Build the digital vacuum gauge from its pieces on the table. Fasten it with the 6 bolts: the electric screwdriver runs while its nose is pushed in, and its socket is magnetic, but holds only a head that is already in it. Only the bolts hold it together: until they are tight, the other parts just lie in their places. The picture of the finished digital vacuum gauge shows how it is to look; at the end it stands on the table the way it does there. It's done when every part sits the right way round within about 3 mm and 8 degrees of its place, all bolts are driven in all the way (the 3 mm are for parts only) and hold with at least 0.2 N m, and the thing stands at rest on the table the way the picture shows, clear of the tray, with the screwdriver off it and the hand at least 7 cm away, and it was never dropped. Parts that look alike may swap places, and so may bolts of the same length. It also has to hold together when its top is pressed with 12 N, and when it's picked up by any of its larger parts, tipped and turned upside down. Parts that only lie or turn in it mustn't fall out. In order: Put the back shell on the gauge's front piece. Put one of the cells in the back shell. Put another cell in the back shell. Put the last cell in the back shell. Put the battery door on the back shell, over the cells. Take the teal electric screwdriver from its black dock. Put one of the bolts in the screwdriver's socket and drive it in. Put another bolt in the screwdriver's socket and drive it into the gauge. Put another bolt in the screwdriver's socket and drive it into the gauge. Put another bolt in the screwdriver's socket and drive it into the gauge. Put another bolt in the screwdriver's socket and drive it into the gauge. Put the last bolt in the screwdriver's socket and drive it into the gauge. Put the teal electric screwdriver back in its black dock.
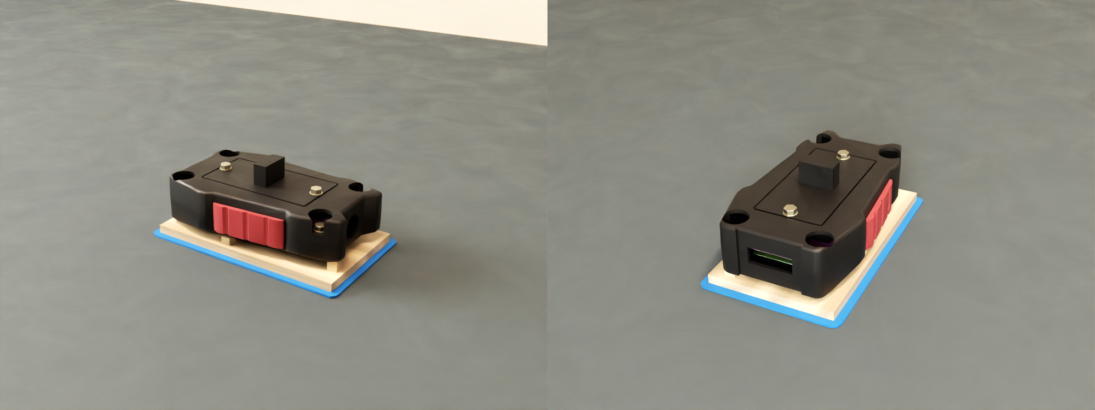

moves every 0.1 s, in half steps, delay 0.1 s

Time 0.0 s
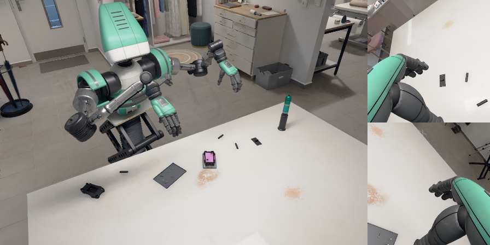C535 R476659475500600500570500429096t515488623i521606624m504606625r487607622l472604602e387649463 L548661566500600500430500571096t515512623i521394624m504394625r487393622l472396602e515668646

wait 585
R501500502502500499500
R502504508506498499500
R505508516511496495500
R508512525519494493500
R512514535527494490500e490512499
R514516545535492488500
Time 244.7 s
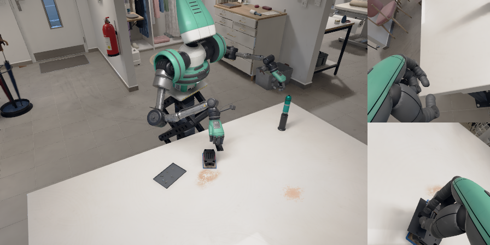C535 R531722514501600500508500400000t515537624i516556626m507544566r490541559l478541554e449701553 L649717654500600500425500567006t518468607i518438608m506456574r490460566l478461559e578678734

R442532470501520502500
R460524480500514500500
R479512492
R492504498
hold
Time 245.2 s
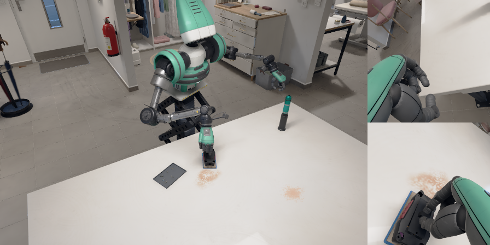C535 R522727509502600500497500400000t515537624i516555626m507544566r490541559l478541554e441700556 L649717654500600500425500567006t518468607i518438608m506456574r490460566l478461559e578678734

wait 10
Rt501506499
hold
hold
Rt501507498
hold
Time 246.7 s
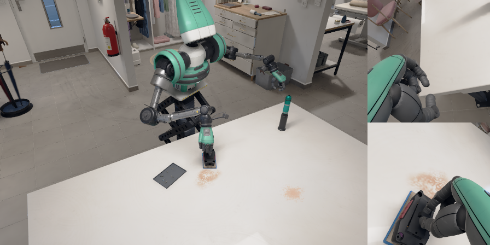C535 R522727509501600500497500400000t515537625i516555626m507544566r490541559l478541554e441700555 L649717654500600500425500567006t518468607i518438608m506456574r490460566l478461559e578678734

hold
hold
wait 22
R500500500500502500500
R500498500503502498500
R499498503507504493500
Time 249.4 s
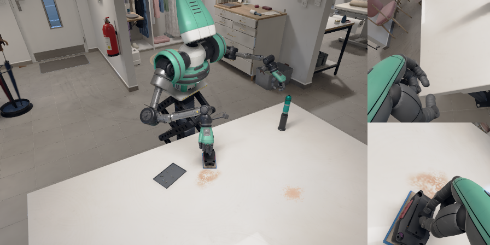C535 R522727509502600501497501400000t515537625i516556626m507544566r490541559l478541554e442700556 L649717654500600500425500567006t518468607i518438608m506456574r490460566l478461559e578678734

R498502504508504490500
R499506503504502491500
R499508503501500494500
R501506502
R500504500
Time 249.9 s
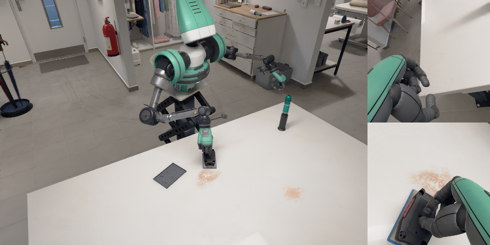C535 R522729510508600505495505400000t515537625i516556626m507544566r490541559l478541554e440701558 L649717654500600500425500567006t518468607i518438608m506456574r490460566l478461559e578678734

R501504497
R500502496
R500500496
R498498497498500501500
R499498498496500500500
